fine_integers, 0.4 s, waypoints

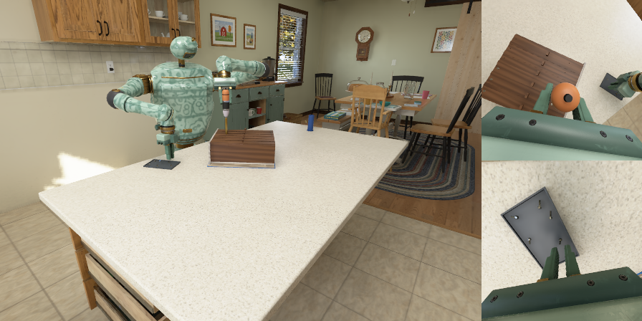R 575 -158 799, 0 0 -100, -67 75 0, 13. L 546 140 1045, 51 -12 -85, -22 -97 0, 35. Base. Camera 1854 -268 1240, -88 33 -35, 35 94 0
57505,-15766,79882,11175,-29351,15,1291,54641,13954,104463,29456,-3328,8393,3499,0,0,0

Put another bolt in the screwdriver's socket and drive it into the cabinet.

57565,-15763,79851,11172,-29348,17,1291,54730,13966,103920,29478,-3343,8364,0,1,-8,0
